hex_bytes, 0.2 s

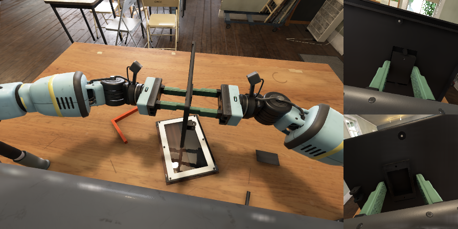R 63 313 275, -99 0 15, 15 0 99, 60. L 35 313 279, 99 0 -16, -16 0 -99, 41. Base. Head 9 54. Camera 554, 0 81 59, 100 0 0

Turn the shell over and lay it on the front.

8007FE805800800800A57800800800800800800B72800800800800800
